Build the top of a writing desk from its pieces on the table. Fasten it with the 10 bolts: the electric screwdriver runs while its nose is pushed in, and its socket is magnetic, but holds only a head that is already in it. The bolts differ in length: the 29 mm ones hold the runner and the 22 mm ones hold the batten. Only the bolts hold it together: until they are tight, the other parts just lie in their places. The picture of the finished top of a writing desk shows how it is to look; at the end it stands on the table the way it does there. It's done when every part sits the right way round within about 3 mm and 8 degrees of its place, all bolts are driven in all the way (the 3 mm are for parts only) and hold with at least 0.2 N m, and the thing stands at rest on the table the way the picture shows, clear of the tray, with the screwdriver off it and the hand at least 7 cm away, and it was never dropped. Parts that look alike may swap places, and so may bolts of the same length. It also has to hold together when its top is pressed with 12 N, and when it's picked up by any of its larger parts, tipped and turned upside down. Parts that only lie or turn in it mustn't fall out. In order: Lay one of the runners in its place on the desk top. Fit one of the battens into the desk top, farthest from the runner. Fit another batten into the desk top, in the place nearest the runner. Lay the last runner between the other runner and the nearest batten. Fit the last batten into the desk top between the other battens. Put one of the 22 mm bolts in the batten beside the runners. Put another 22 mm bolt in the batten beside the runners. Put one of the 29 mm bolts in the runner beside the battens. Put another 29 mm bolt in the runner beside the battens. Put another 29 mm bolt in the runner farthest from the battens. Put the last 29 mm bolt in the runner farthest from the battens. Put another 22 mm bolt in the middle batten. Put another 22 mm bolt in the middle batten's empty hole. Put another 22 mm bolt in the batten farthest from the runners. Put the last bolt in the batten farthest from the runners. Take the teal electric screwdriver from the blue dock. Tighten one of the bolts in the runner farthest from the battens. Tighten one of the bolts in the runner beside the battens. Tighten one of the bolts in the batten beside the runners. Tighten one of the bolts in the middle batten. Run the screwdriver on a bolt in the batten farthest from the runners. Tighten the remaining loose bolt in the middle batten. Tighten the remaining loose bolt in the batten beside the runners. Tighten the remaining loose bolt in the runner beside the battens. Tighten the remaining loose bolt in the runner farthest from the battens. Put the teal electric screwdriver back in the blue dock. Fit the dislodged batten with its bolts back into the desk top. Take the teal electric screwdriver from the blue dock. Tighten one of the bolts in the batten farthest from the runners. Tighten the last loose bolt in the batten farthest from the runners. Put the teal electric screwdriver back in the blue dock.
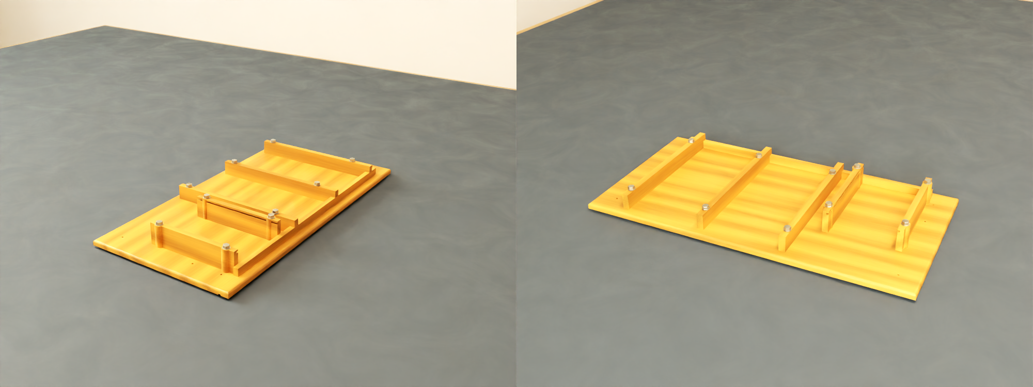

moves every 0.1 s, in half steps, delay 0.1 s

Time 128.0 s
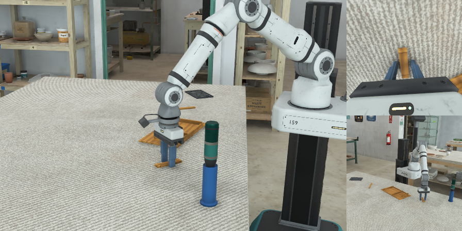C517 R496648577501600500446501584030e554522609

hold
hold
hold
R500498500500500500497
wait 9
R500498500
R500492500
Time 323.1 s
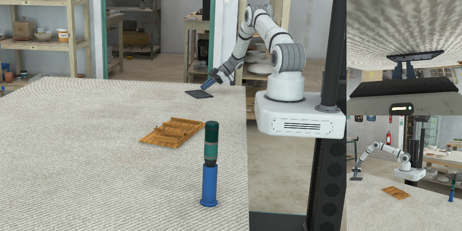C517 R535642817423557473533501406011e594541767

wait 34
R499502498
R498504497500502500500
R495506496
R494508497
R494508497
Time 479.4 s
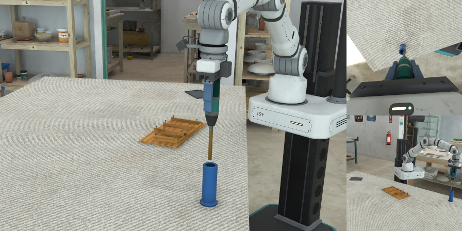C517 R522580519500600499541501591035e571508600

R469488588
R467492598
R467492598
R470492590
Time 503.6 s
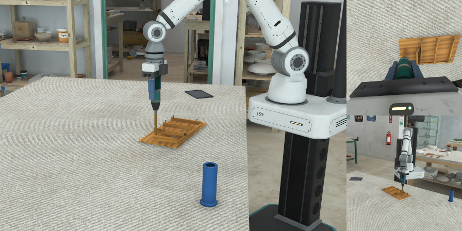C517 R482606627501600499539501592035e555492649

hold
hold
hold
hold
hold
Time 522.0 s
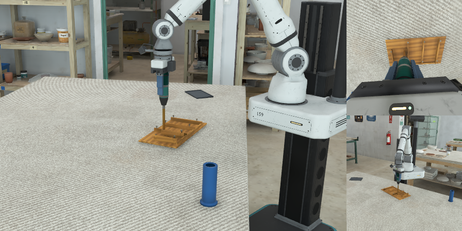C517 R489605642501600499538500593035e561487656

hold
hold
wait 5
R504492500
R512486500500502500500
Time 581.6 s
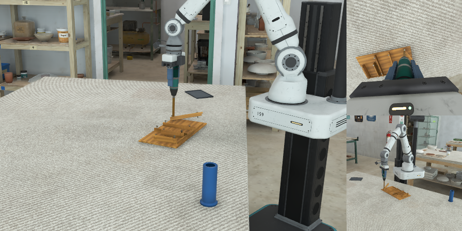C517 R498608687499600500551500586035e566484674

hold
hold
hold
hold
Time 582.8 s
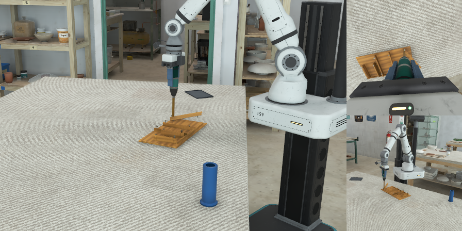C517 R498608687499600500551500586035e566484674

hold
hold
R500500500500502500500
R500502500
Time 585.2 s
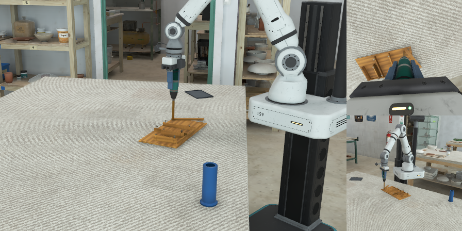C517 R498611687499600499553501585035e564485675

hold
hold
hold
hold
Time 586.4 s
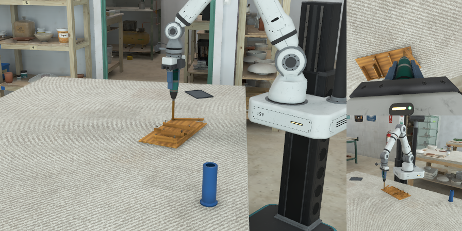C517 R498611687499600499553501585035e564485675

hold
hold
hold
hold
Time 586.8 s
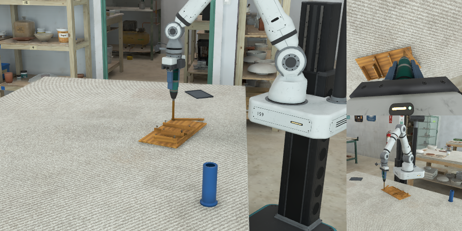C517 R498611687499600499553501585035e564485675

hold
hold
hold
R502506499
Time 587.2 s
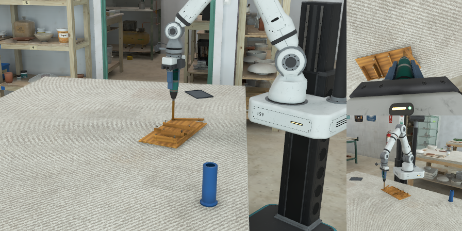C517 R498611687499600499553501585035e564485675

R500502500
R500496500
R502490499
R502484499
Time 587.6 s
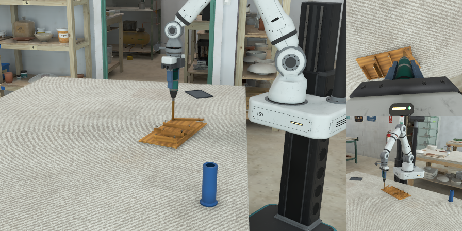C517 R498610687499600499553501585035e565485675

R502478499
R500472500
R500474500
R500476500
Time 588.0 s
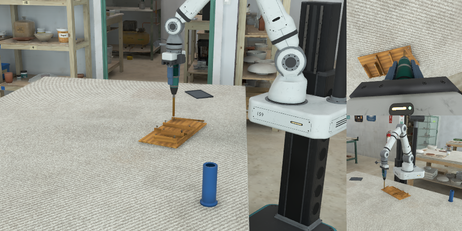C517 R498605687499600499553501585035e568483674

R501478497
R501480497
R500484500
hold
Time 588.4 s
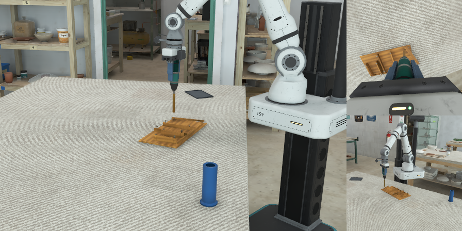C517 R498602686499600499553501585035e570483674

R501496502
hold
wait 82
R497496495500496500500
R493498488500490500500
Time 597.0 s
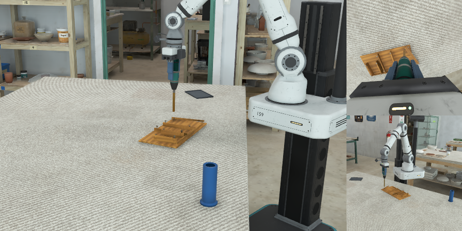C517 R498601687499600499553501585035e570482673

R488498475502484499500
R482498464502482499500
R473496451500486500500
R467494445498492501500
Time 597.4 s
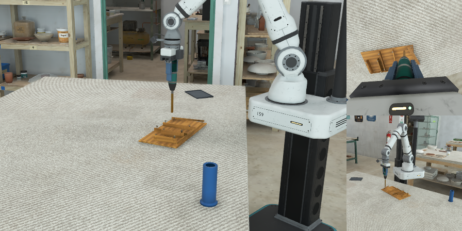C517 R495601681500600500543500590035e568483671

R469496448
R476500456
R484504472
R492504486
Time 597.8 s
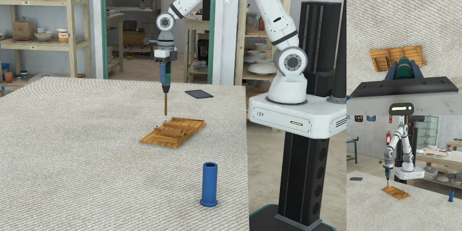C517 R490601671500600500541500591035e565485668

hold
hold
hold
hold
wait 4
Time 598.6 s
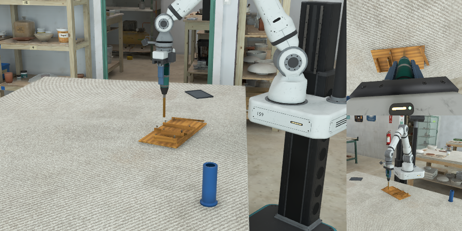C517 R489602669500600499541501591035e564485667

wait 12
R503500498
R505504497
R506506494
R506508494
R505506497
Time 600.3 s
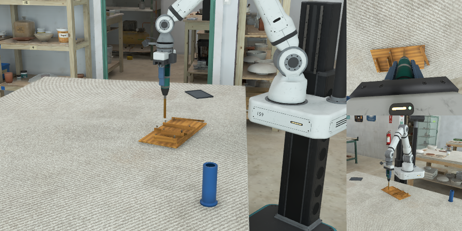C517 R490604669500600499541501591035e563485667

R503504498
R502504499
hold
R500502500
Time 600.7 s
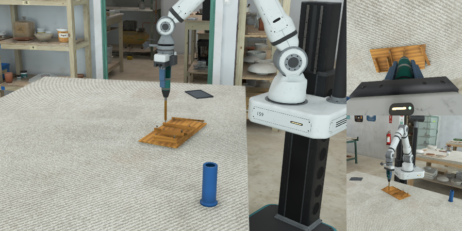C517 R490605668500600499541501591035e563485667

hold
R500500500
hold
R501498502
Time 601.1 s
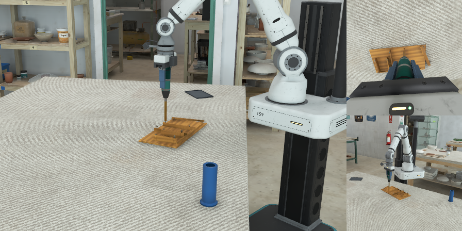C517 R490606668500600500541500591035e563486667

hold
hold
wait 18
R501498502
R501502502
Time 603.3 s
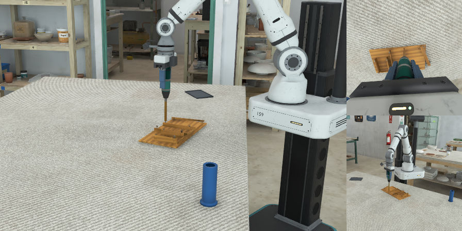C517 R490606668500600499541501591035e563486667

R501506502
R501510502
hold
R501506502502500499500
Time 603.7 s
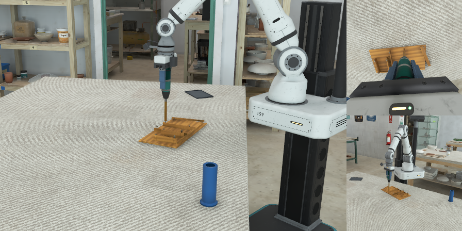C517 R490607669499600499541501591035e562486667

R501506502
R501508502
hold
hold
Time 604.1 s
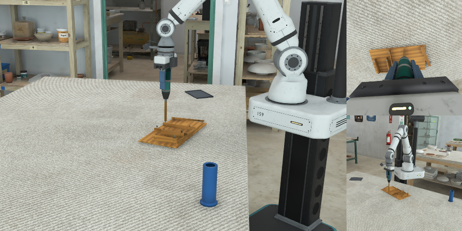C517 R490607669500600499541501591035e562486667

hold
R501508502
hold
hold
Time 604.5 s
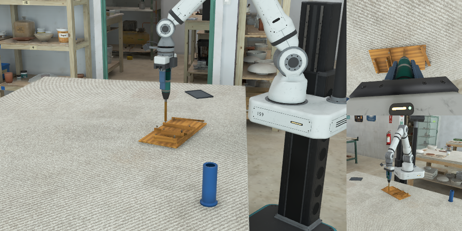C517 R490607669500600499541501591035e562486667

R501508502502502499500
hold
hold
hold
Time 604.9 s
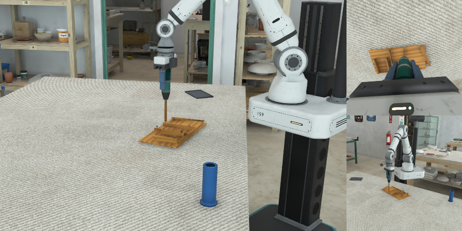C517 R490607669500600499542501591035e562486667

hold
R501508502
hold
R501508502
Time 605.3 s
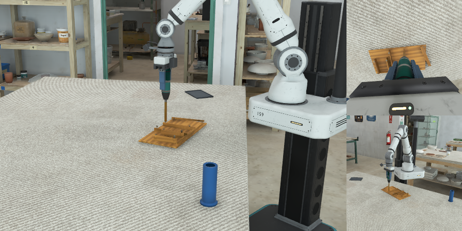C517 R490607669500600499542501591035e561486667

R501508502503502501500
hold
R501508502
hold
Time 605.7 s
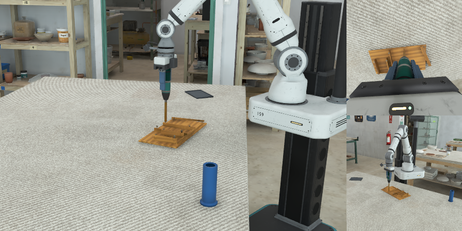C517 R490608669500600499543501590035e562486667

hold
R501508502
hold
hold
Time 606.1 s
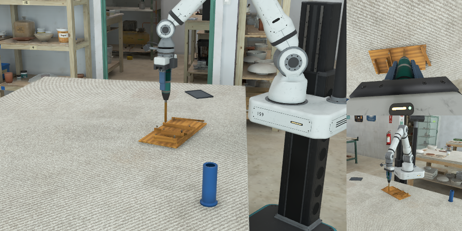C517 R490608669500600499543501590035e562486667

R501508502
R501508502502502499500
hold
R501508502
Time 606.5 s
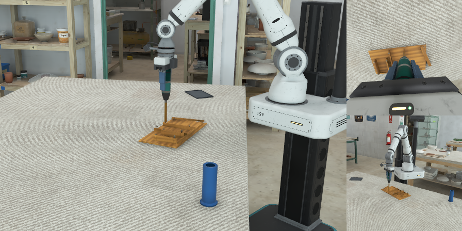C517 R490608669500600499543501590035e561486667

hold
R501510502
hold
R501508502
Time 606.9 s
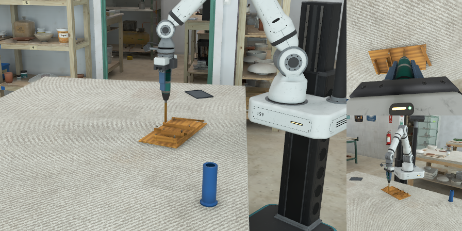C517 R490608669500600499544501590035e561486667

hold
hold
hold
R501508502
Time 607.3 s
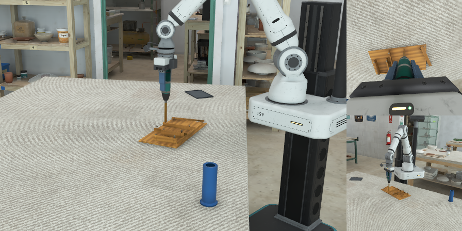C517 R490608669500600499544501590035e561487667

R501510502502502499500
hold
hold
hold
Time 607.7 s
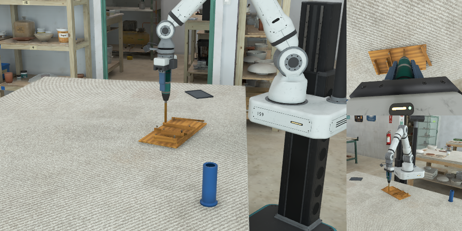C517 R490608669500600499544501590035e561487667

hold
hold
hold
hold
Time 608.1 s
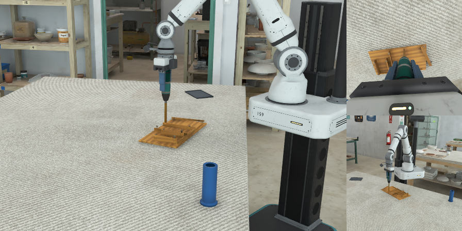C517 R490609669500600499544501590035e561487667

R501510502
hold
R500498500500500500500
hold
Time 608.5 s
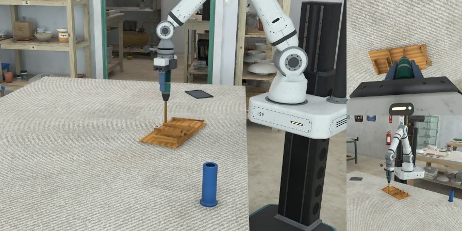C517 R490609669500600499544501590035e561487667

hold
R500504500
hold
hold
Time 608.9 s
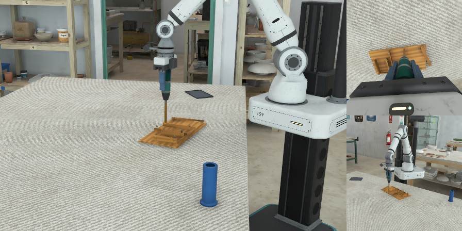C517 R490608669500600499544501590035e561486667

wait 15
R500502500500496500500
R499498498500490500500
R499496498500488500500
R500496500
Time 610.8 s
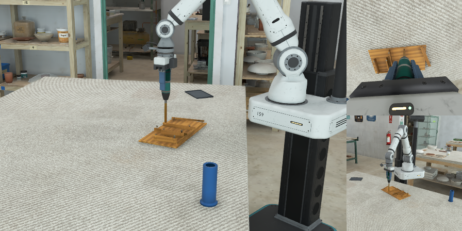C517 R490608668500600499539500592035e561486667

R501492502
R503488501
R503486501
hold
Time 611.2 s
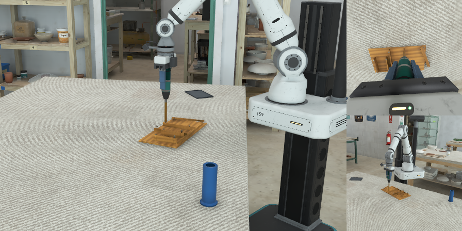C517 R491606669500600499538501592035e562486667

hold
hold
R500498500
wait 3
R500496500
R499490498
R496482493
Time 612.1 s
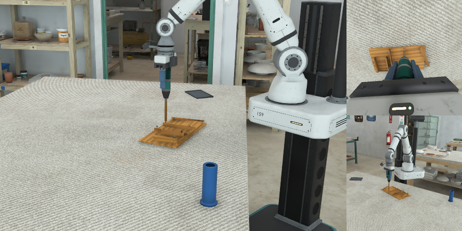C517 R490606669500600499538501592035e563486667

R489476481500502500500
R481478465500504500500
R472484449
R469492440500502500500
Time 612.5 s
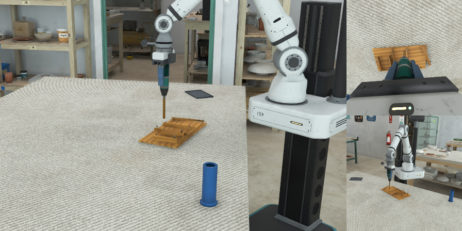C517 R487602663500600499540501592035e562486664

R470496441
R477498451
R485500469
R492502486
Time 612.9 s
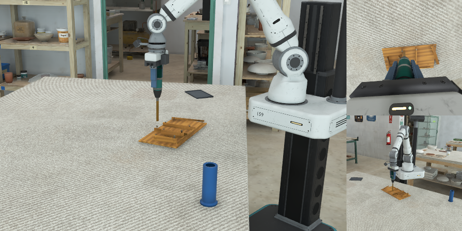C517 R482601653500600500540500592035e559488661

hold
hold
hold
hold
hold
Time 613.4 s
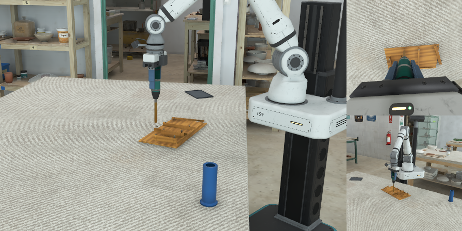C517 R481602651500600499540501592035e558489660

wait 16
R504502500
R506506499
R508508498
R506508499
R504506500
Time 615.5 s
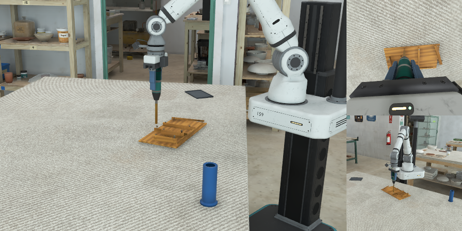C517 R482604651500600499540501592035e558489660

R500504500
R500502500
R500500500
R500500500
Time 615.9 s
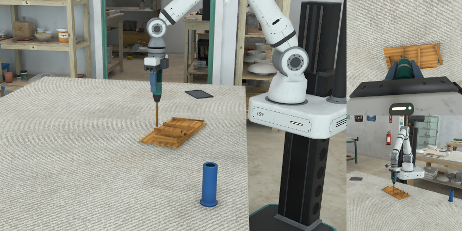C517 R482605651500600499540501592035e557489660

R500500500
hold
hold
hold
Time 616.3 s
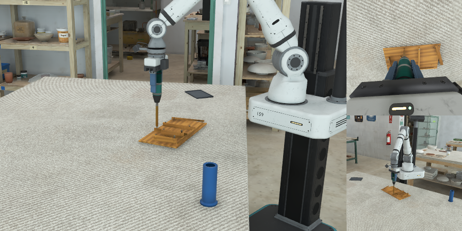C517 R482606651500600499540501592035e557489660

hold
hold
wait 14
R501498502
R503502501
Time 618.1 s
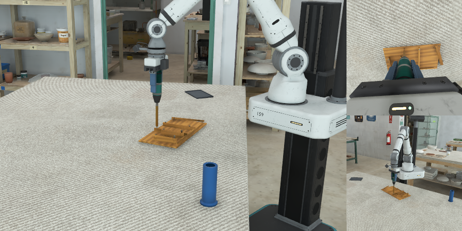C517 R482606651500600499540501592035e557489660

R503508501
R502510499
R501510502
hold
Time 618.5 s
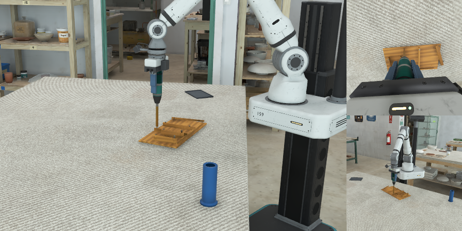C517 R482606651499600499540501592035e557489660

R501506502500502500500
R502508499
hold
hold
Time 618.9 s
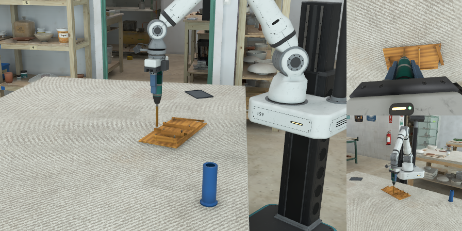C517 R482607651499600499541501591035e557489660

R501508502
hold
hold
R500508500
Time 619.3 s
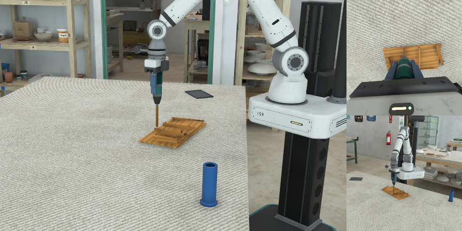C517 R482607651499600499541501591035e556489660

hold
hold
R502510499500502500500
hold
